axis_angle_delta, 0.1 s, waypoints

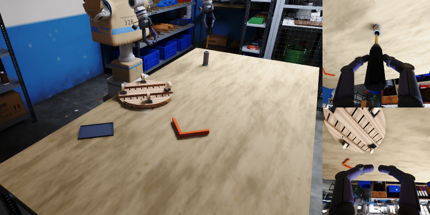R 436 -270 262, 42 0 -91, 0 100 0, 8, tips 0 -13 130, 0 12 130. L 547 262 281, 22 -13 -97, 36 93 -4, 26, tips 0 21 145, 0 -21 146. Base. Camera 1136 -1304 606, -46 73 -51, 85 53 0

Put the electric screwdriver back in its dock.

right position: 0.0 0.0 0.0; gripper: 0.9; thumb: 0.0 0.0 0.0; index: 0.0 0.0 0.1
left position: 0.1 -0.1 -1.1; rotation: 0.89 -0.42 -0.16 0.2; gripper: 1.2; thumb: 0.0 -3.1 -1.6; index: 0.0 4.5 -2.8
base: 0.0 0.1 0.0
